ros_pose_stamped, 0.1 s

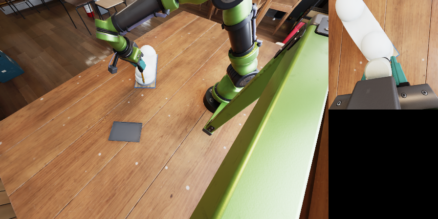R 398 189 160, 11 -45 -89, -97 -25 0, 34. Camera 21 451 528, 30 -36 -88, -77 -64 0
pose: {position: {x: 0.3983, y: 0.1885, z: 0.1602}, orientation: {x: 0.768, y: -0.594, z: 0.188, w: 0.148}}
gripper: {position: 0.0344}

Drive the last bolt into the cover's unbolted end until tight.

pose: {position: {x: 0.3988, y: 0.1878, z: 0.1575}, orientation: {x: 0.768, y: -0.594, z: 0.192, w: 0.147}}
gripper: {position: 0.0244}
